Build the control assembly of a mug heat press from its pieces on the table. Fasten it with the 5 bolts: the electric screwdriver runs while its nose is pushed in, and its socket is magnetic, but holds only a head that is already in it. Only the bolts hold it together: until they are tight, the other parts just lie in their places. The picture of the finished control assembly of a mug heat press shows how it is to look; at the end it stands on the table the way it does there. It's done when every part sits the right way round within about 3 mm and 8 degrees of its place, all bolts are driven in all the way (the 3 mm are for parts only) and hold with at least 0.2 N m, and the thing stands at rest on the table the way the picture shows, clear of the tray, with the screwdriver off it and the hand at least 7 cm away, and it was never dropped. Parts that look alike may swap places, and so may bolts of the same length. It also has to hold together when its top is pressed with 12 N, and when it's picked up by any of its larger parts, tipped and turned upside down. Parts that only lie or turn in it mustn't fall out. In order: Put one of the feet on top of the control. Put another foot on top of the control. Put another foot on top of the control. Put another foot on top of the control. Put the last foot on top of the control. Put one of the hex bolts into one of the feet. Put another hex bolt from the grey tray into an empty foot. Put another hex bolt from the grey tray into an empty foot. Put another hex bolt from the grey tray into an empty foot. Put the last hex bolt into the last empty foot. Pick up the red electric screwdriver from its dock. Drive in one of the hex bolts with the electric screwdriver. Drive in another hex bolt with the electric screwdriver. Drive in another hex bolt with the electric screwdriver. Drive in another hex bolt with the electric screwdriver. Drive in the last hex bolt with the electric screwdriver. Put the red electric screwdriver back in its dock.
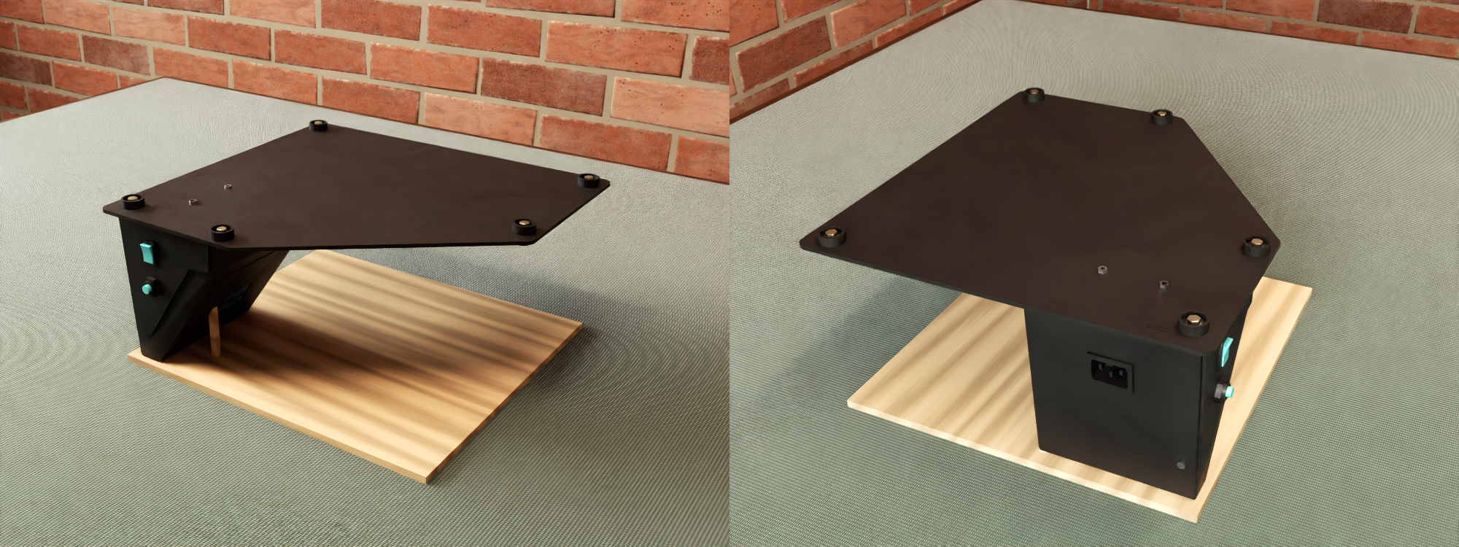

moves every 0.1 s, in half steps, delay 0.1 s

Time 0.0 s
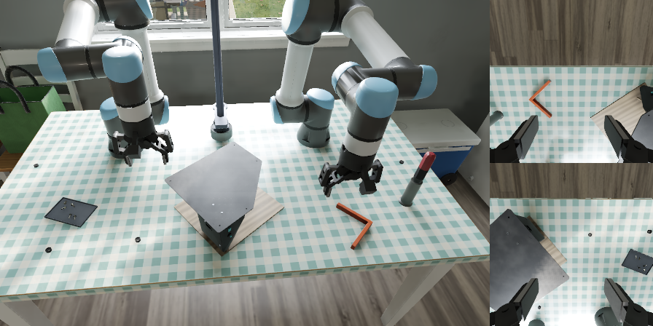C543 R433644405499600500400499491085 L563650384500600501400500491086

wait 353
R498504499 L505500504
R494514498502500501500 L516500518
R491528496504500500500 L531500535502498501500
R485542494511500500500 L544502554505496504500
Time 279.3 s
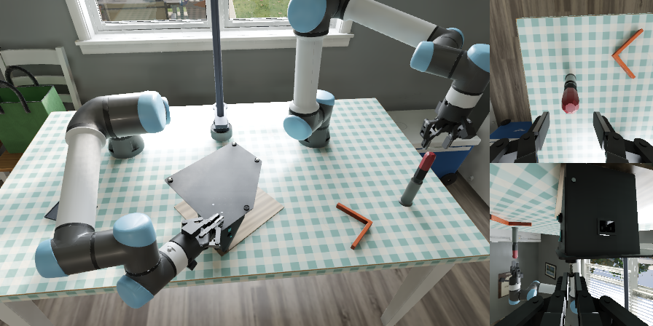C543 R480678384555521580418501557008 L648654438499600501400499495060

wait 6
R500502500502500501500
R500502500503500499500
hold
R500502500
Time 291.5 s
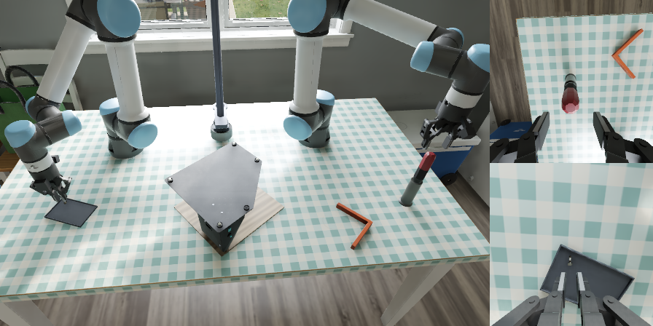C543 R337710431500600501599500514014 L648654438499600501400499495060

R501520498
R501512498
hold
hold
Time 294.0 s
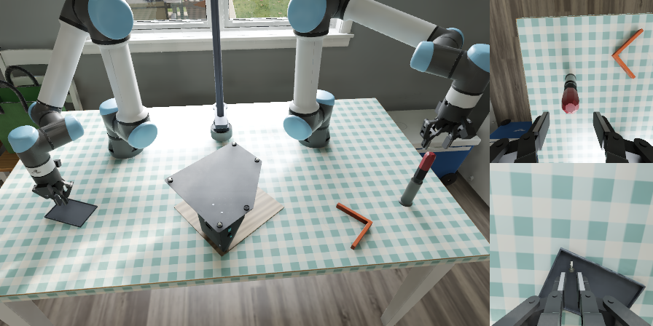C543 R336714431500600501599500515014 L648654438499600501400499495060

R500504500
hold
R500504500
R500504500
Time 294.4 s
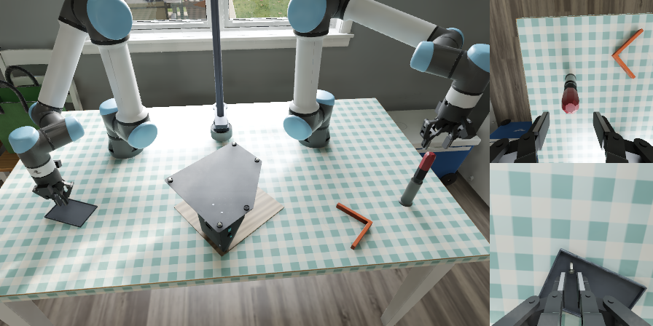C543 R336714431500600501599500515014 L648654438499600501400499495060

R500504500
hold
R500504500
hold
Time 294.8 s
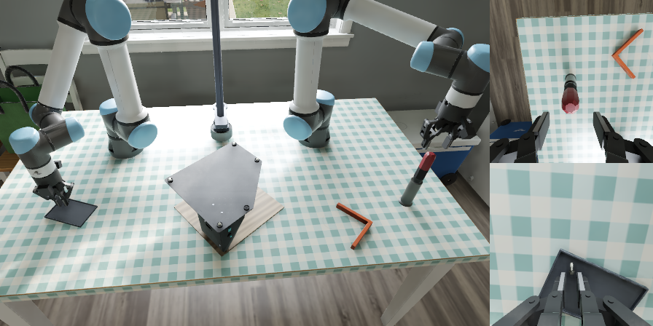C543 R336715431499600501599500515014 L648654438499600501400499495060

hold
R500502500
R500504500
R500504500
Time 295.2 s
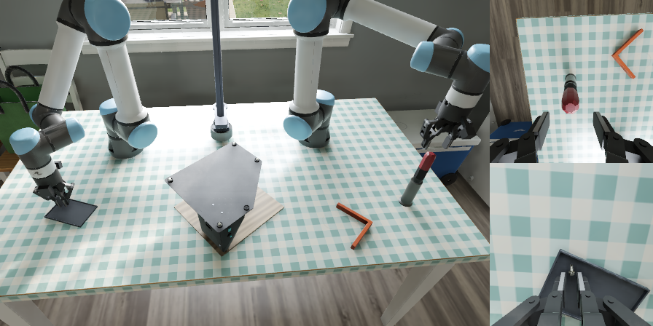C543 R337716431500600501599500515014 L648654438499600501400499495060

R500504500
R500506500
hold
R500504500
hold
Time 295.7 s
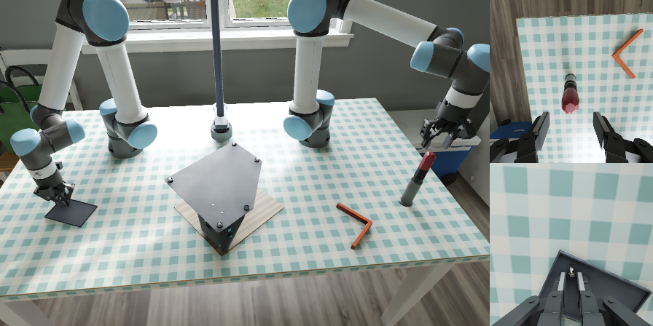C543 R337717431500600501599500515014 L648654438499600501400499495060

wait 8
R500500500
R501498498
R501500498
R500502500
R500504500
hold
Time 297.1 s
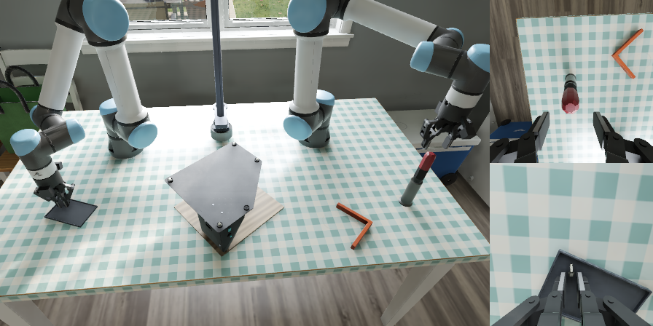C543 R337717431500600501599500515014 L648654438499600501400499495060

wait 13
R500504500500500500493
hold
hold
hold
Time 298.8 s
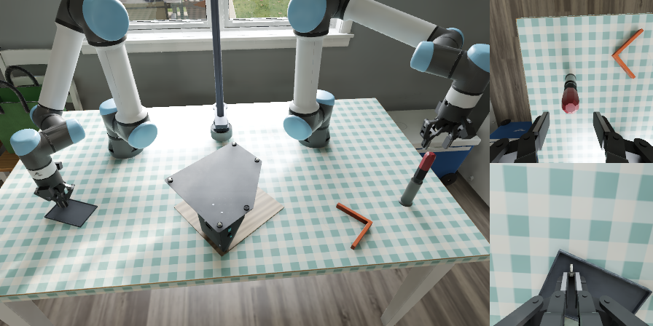C543 R337717431500600501599500515008 L648654438499600501400499495060

hold
R500504500500500500497
R500504500500500500505
hold
hold
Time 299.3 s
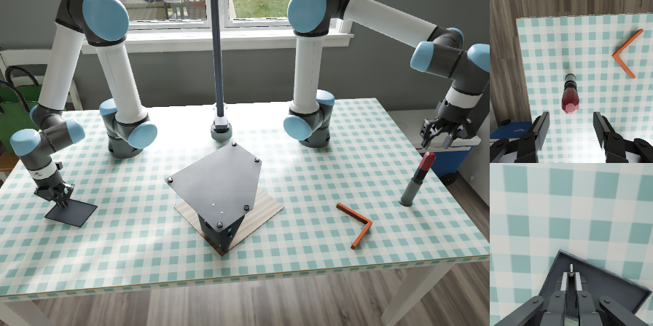C543 R337717431500600501599500515008 L648654438499600501400499495060

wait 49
R500498500
R502484501
R504466502
R510452498501496498500
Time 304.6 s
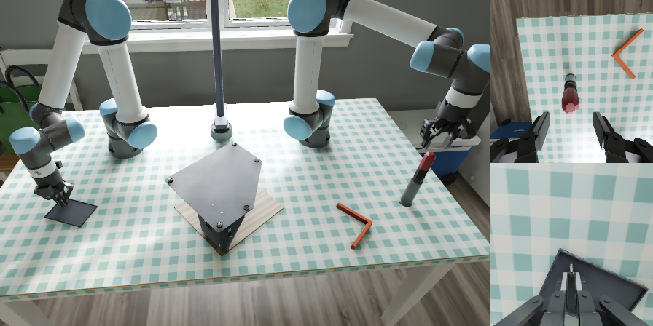C543 R337714431499600501599500515008 L648654438499600501400499495060

R524448495505490498500
R548452490511482496500
R566458487514474493500
R572466485514470489500
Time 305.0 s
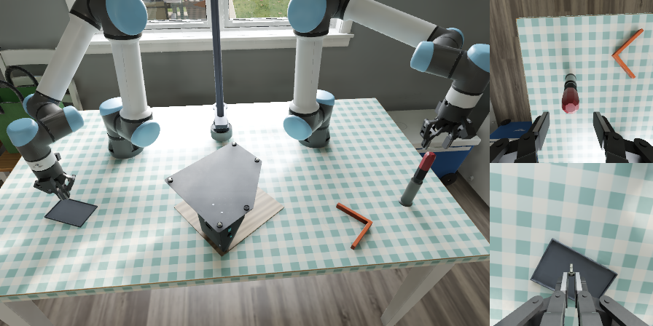C543 R344704430501600506597498525008 L648654438499600501400499495060

R572472485515468487500
R571476487515468487500
R571476487515468487500
R569478486513468484500
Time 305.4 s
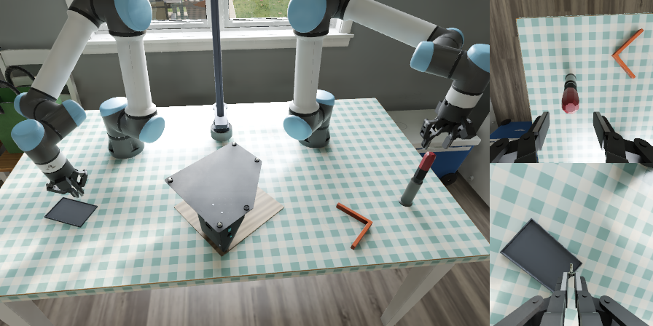C543 R360697427506598517587487547008 L648654438499600501400500495060

R570478485512468481500
R572478485512468481500
R573478488512468481500
R570480489512468481500
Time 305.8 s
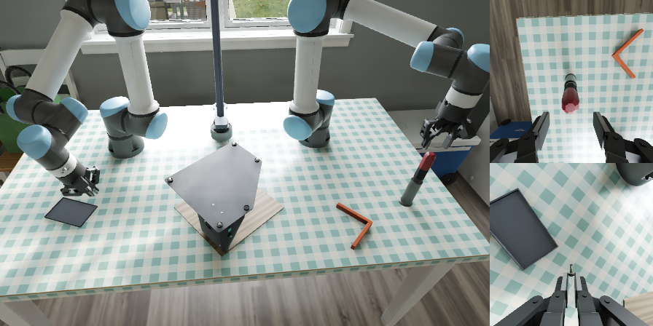C543 R375692424511595528571472564008 L648654438499600501400500495060

R568482488513470480500
R571482487511470479500
R574482486511470479500
R572482485510472476500
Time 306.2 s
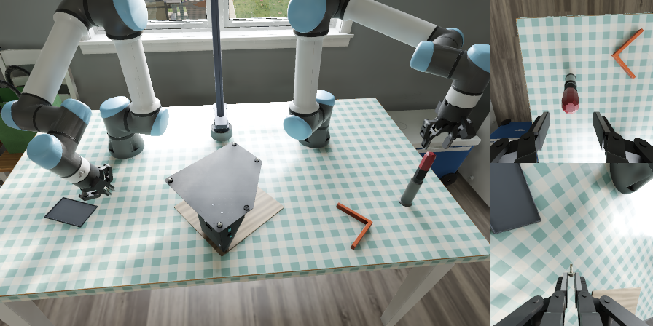C543 R391688421516590539550458576008 L648654438499600501400500495060

R570484485511472474500
R572482485509472475500
R572482485509472475500
R572484485509474474500
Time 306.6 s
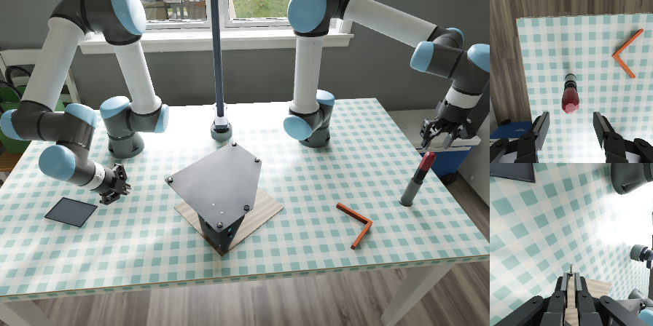C543 R406684418521584550524446581008 L648654438500600501400500495060

R570484485510474472500
R572484485510474472500
R573486484508476471500
R573486484508476471500
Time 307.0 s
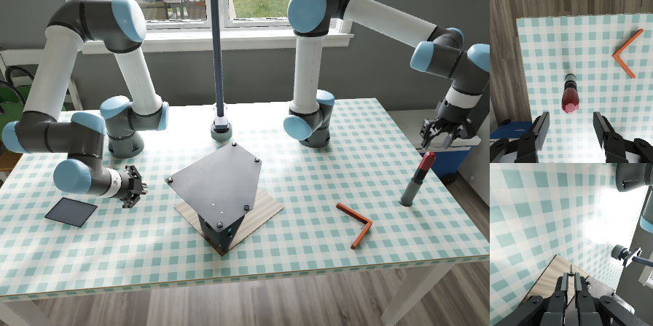C543 R421680415526576560497439579008 L648654438500600501400500495060

R572486485508478471500
R572488485506478470500
R572488485507478468500
R573488488507480468500
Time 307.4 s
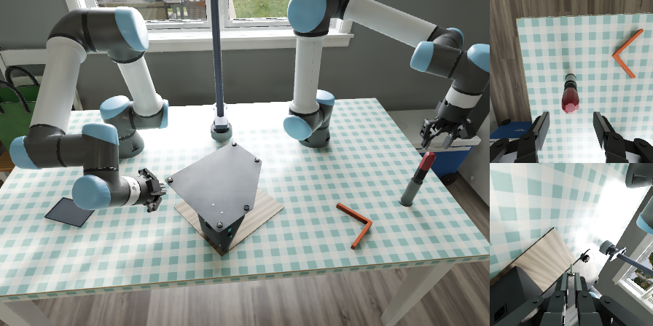C543 R437677412530567568470439573008 L648654438500600501400500495060

R574488486505482467500
R573488484506482466500
R572490485506482466500
R572492485506482466500
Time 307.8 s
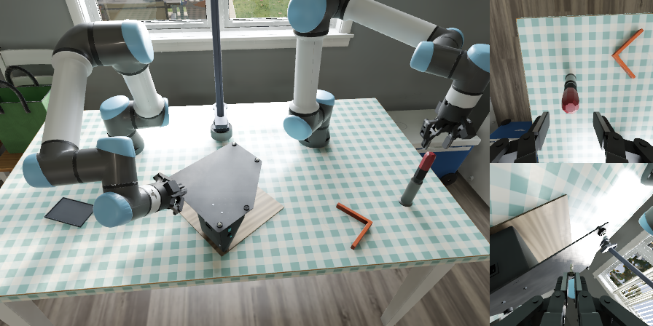C543 R453674409534557575445446564008 L648654438500600501400500495060

R573490484506484466500
R572492485506486466500
R574492486504486465500
R574492486505486463500
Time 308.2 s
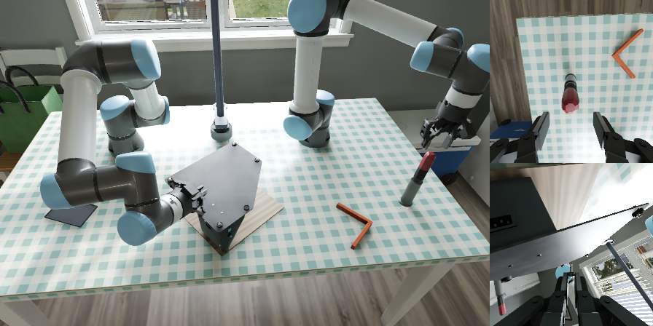C543 R469671406536545581426461555008 L648654438500600501400500495060

R573494484505488463500
R574496486505490463500
R574496484505490463500
R577496483504490465500
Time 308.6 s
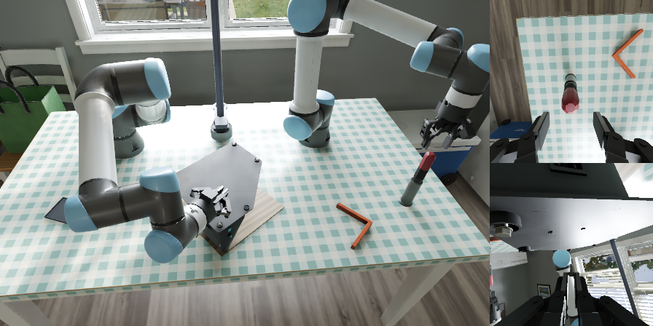C543 R485669403539533586413482546008 L648654438500600501400500495060

R573502484505492469500
R557516490505496478500
R538530493505500485500
R518532495
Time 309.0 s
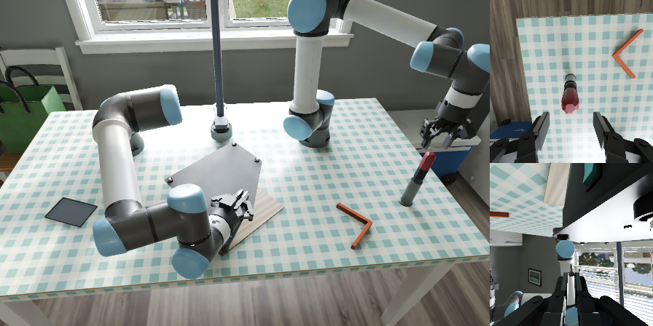C543 R498671400539524589409498541008 L648654438500600501400500495060

R503526497
R500516500500500500500
R500510500
hold
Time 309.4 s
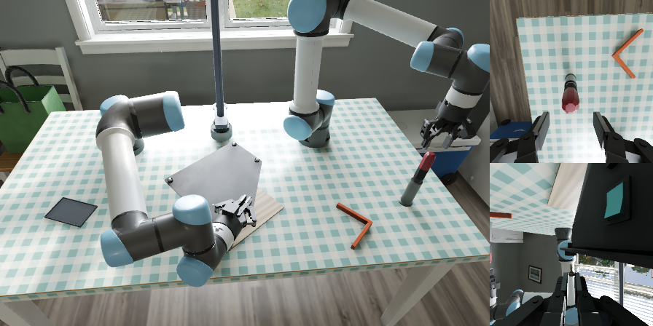C543 R500675400540522589409499541008 L648654438499600501400499494060

hold
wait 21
R500502500
hold
R500504500497500501500
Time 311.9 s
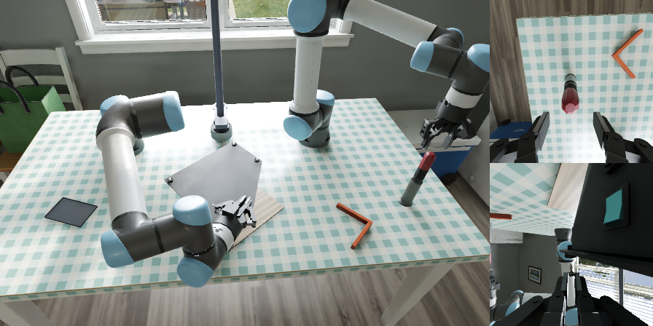C543 R500676400540522589409499541008 L648654438499600501400499495060

R500504500
hold
R500502500
R500504500
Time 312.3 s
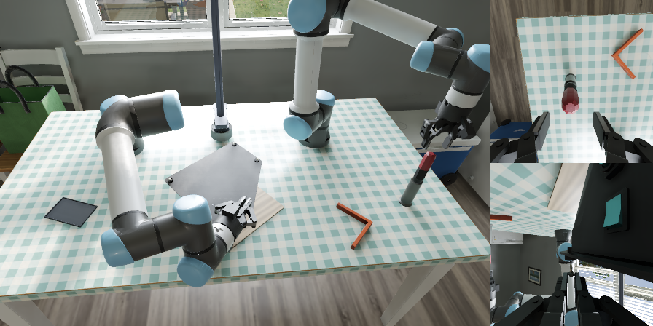C543 R500677400540523589409500541008 L648654438499600501400499495060

hold
R500504500
hold
hold
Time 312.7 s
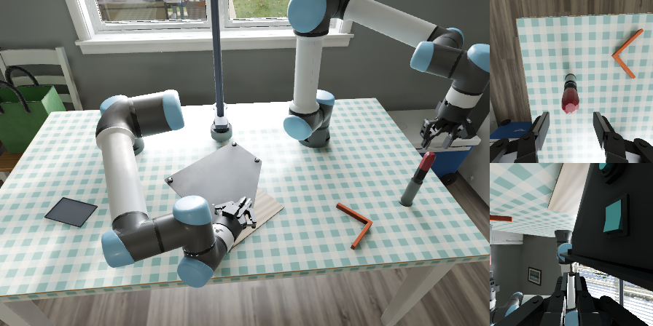C543 R500677400540523589409500541008 L648654438499600501400499495060

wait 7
R500502500
hold
R500502500
R500502500
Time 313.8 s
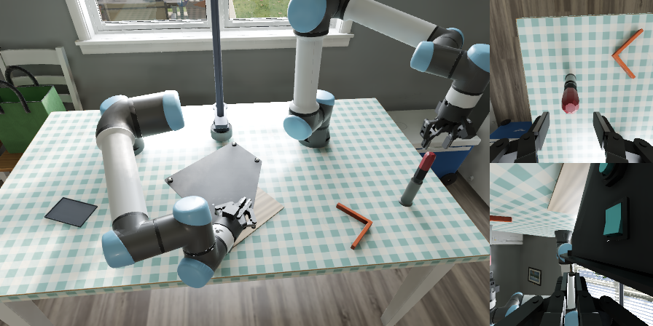C543 R500678400540523589409499541008 L648654438499600501400499495060

hold
R500502500
hold
R500502500
hold
R500502500
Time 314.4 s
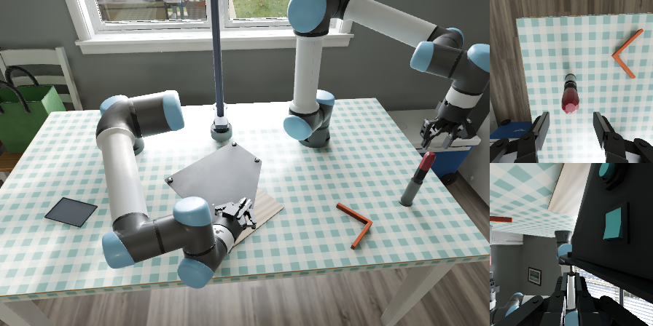C543 R500678400540523589409499541008 L648654438499600501400499495060

hold
hold
R500502500
hold
hold
